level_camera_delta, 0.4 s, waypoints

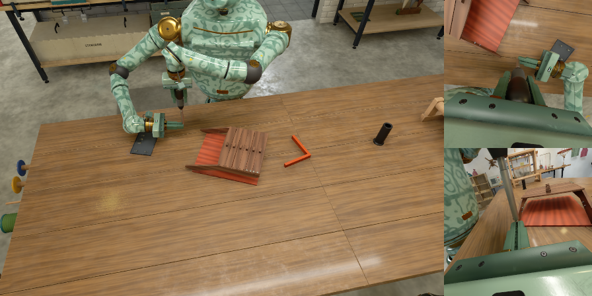R -182 992 963, 99 9 7, 7 -1 -100, 2. L -171 837 962, 0 100 0, -100 0 -7, 34. Base. Camera 1068, 0 77 64, 100 0 0

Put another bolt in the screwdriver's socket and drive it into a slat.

R500498499500500500502 L499511500500500500466 B500500500
